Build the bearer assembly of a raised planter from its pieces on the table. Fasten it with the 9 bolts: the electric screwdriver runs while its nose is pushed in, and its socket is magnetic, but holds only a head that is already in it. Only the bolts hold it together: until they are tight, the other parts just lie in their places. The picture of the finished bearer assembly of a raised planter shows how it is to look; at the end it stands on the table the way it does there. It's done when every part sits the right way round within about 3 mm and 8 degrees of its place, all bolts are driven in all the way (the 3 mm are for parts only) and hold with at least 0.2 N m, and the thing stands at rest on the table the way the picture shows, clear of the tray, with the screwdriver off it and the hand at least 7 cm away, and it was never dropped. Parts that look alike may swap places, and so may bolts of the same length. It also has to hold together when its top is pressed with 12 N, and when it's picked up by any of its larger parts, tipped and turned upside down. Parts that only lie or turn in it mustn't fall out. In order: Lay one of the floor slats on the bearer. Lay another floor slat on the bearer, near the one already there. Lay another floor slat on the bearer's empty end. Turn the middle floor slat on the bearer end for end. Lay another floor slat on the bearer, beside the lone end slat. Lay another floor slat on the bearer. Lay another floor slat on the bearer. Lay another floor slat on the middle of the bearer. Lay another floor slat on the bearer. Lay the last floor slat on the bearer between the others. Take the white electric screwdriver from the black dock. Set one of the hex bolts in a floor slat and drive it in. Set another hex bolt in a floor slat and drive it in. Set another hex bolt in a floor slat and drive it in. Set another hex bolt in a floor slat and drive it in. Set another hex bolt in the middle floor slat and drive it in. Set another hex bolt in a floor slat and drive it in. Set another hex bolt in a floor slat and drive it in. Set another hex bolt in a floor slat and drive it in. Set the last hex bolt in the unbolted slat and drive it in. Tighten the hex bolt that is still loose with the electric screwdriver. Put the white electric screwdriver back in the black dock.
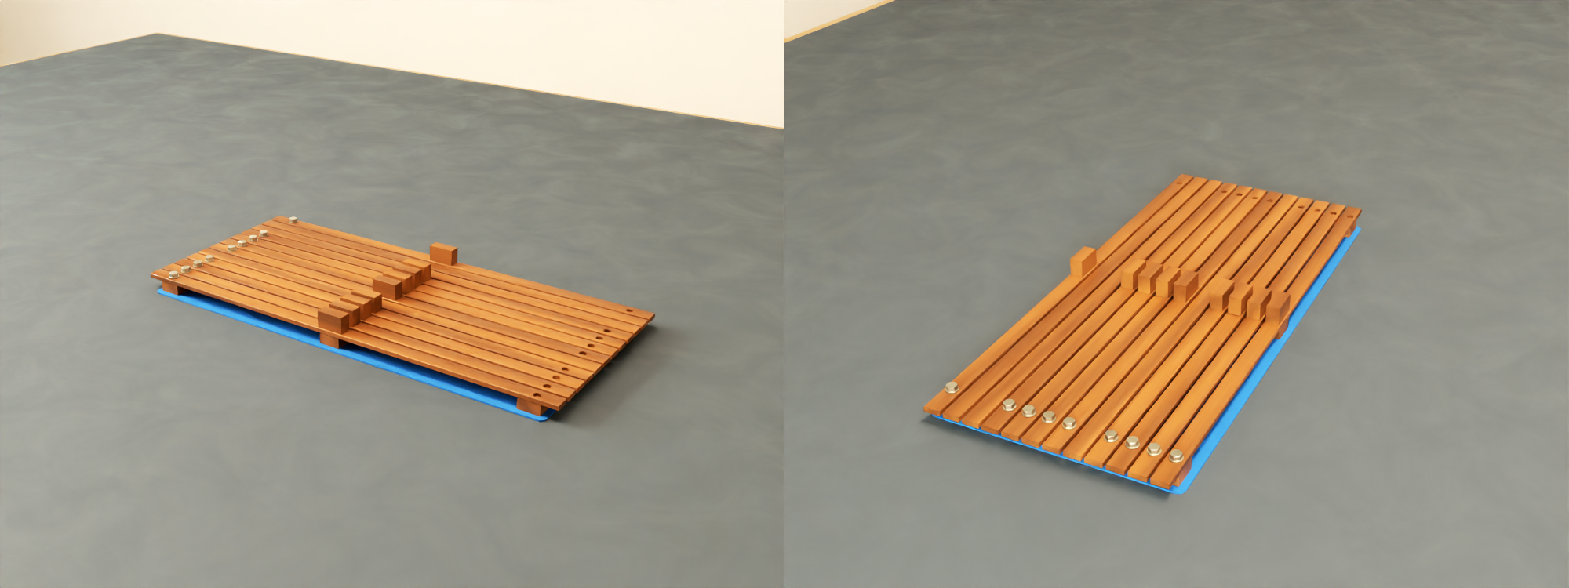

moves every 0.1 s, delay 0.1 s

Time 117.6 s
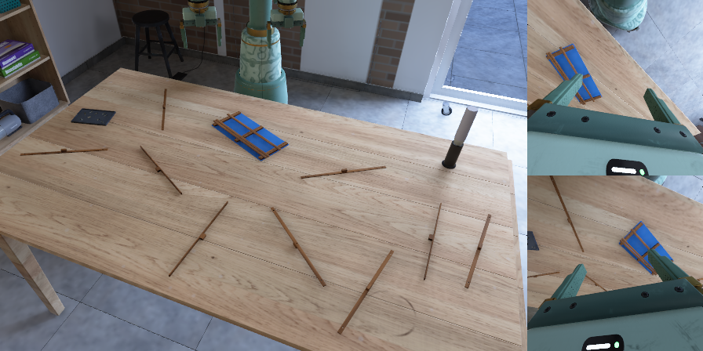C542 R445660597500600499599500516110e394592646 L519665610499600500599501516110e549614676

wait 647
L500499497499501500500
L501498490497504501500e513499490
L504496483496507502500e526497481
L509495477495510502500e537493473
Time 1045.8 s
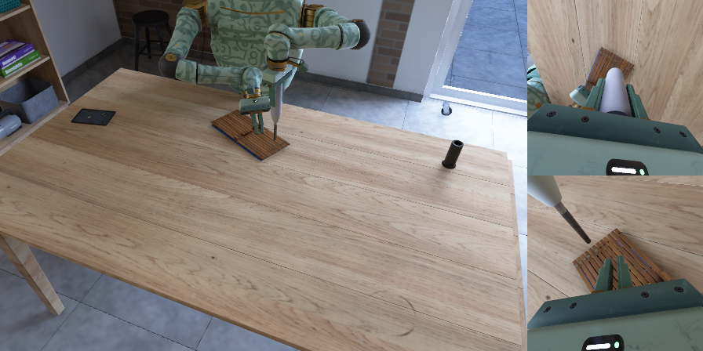C542 R493722551516566427402501479010e410675592 L511681541500600501451501413036e575635572

R447502512507510501500 L499493500499482500500
R447502512508510501500 L499492500499482500500
R448501512508510501500 L500492500500482500500
R448501512507510500500 L499492500501481500500
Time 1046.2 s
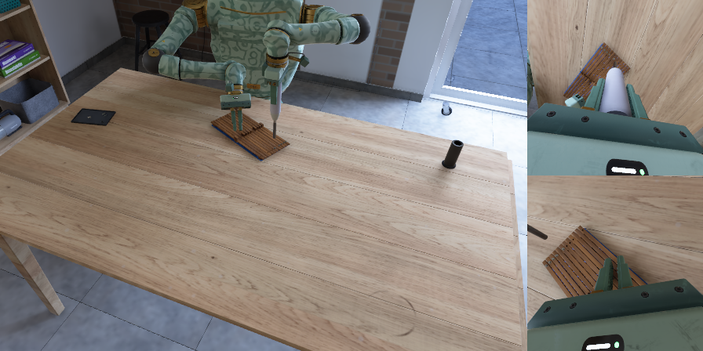C542 R471723556506574433400501492010e394672598 L510678540500600500477500403036e574631573

R447501512507509500500 L499492500500481500500
R447501513507509500500 L499492500500482500500
R447501513507510500500 L499492501500482500500
R448501513508510500500 L499492500500482500500
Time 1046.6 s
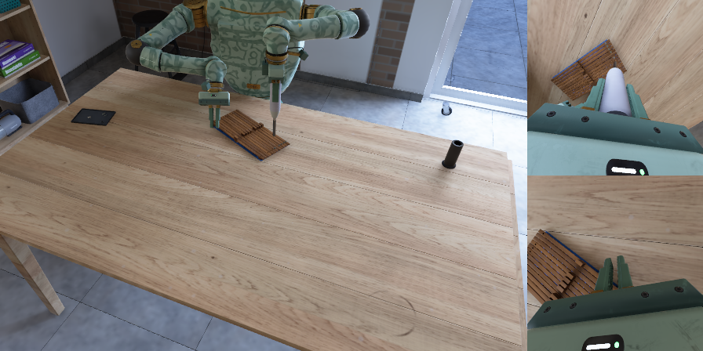C542 R449723561498580440400501505010e377668609 L510676540500600501504501400036e573627574

R447501513508510500500 L499492500500482500500
R447500513507510499500 L499492500500482500500
R448500513507509499500 L499492500499482500500
R449501513507509499500 L499492500500482499500
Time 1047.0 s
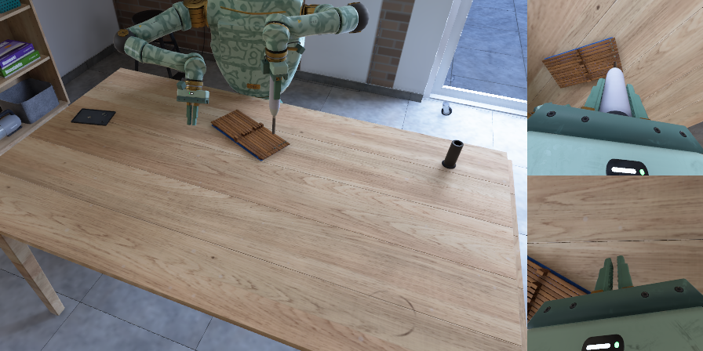C542 R423724566490587451402501521010e364664625 L509673540500600501534501406036e572622576

R449502514507509498500e480488538 L500492500500482500500
R449501514507510498500 L500493500500481500500
R450500513507510498500 L500493500500481500500
R451500513507509498500 L499492500500482500500
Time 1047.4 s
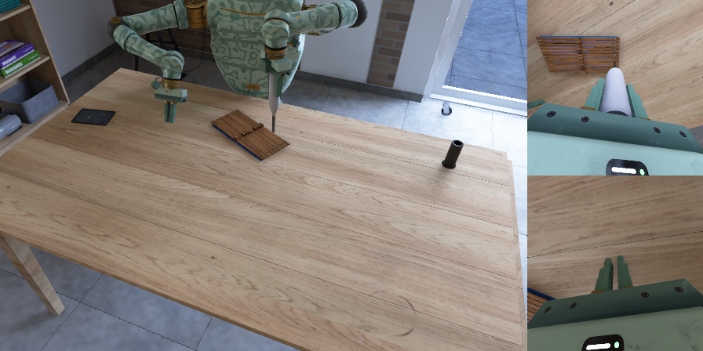C542 R404724571487591460406501533010e356660641 L509671540500600501556501417036e570619577

R450501513506509498500 L499493500500485500500
R450500513506509497500 L499493500500488500500
R451500513507509497500 L500495501500493500500
R451500513506509497500 L500498501
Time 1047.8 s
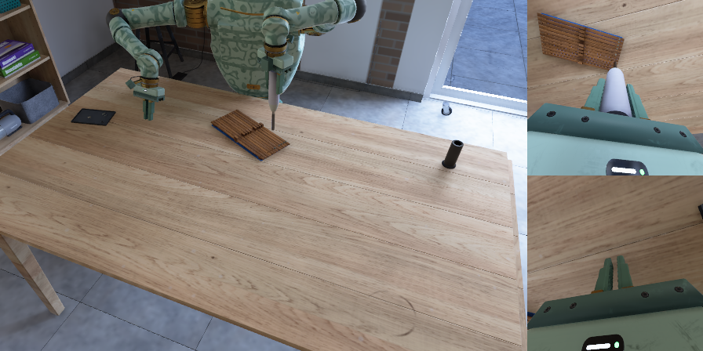C542 R383725576487595471411501545010e353658654 L509669539500600501572501431036e569616578

R451500513506509497500
R451500513506510497500
R450500513506510496500
R450500513506509496500
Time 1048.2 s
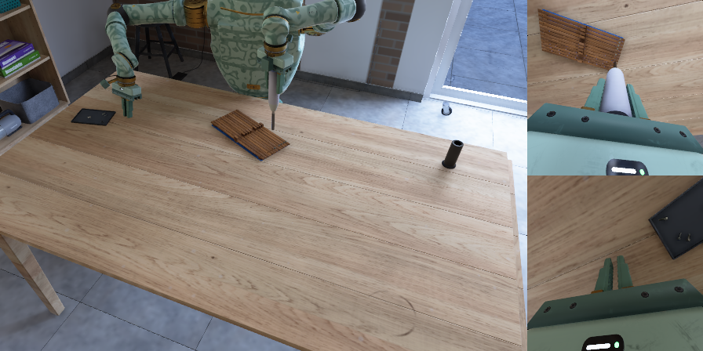C542 R359725582489598483419501558010e353657661 L508669539500600501573501431036e569616578

R451499513505509496500
R451499513505509496500
R451499513505509496500e500497494
R453500512505509496500
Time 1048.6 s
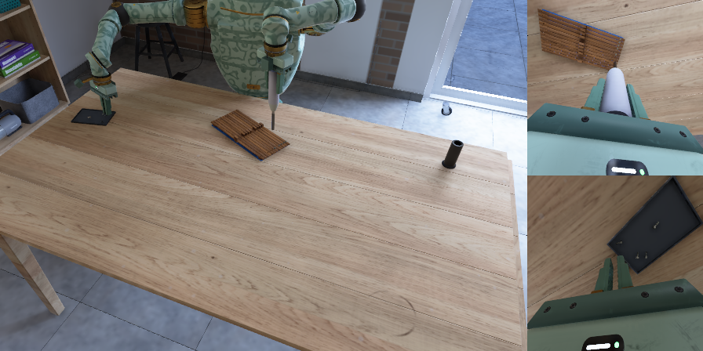C542 R337725587494600493427501569010e353656661 L508669539500600501572501431036e569616578

R457499511504508497500
R463500510504507497500
R473499507503505498500
R483499504502506499500
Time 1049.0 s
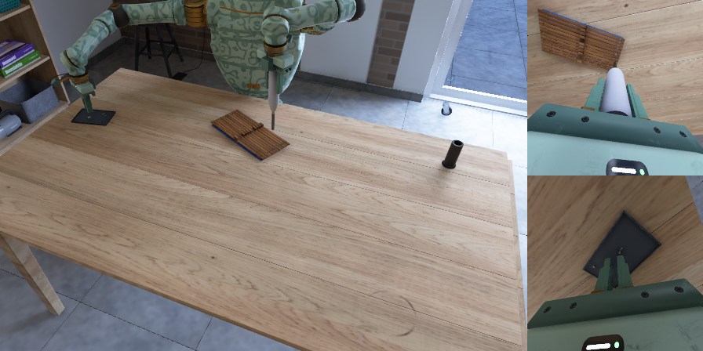C542 R323725591499600498435501576010e353657656 L508669539500600501572501431036e569616578

R491499503501513500500
R497499501500523501500
R500499500500535501500
R500499500500544500500
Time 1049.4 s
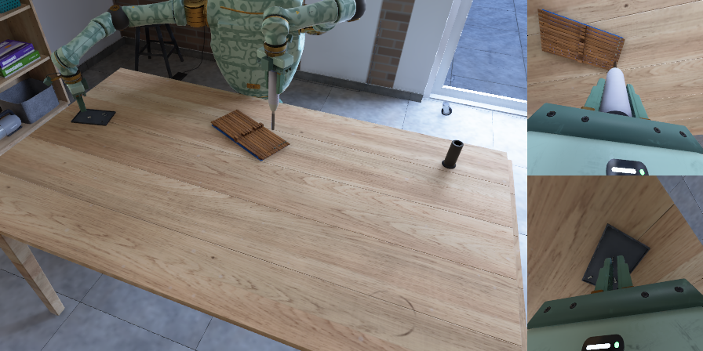C542 R319725591499600499456500590010e354657655 L508669539500600501572501431036e569616578

R500499500500547500500
R500500501500547500500
R501499501500547500500e500496498
R500499501500548500500
